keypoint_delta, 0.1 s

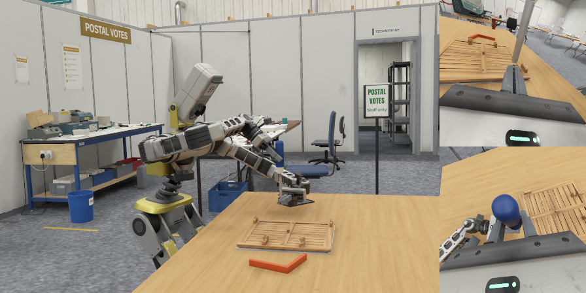R 230 268 1826, 69 68 -24, -33 0 -94, 33. L 234 448 1835, -56 9 -82, -83 1 56, 2. Base. Camera 529, 0 12 99, 100 4 0

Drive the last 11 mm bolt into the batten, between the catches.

R499504501497500491503500508 L500500500496500503503500498 B500500500
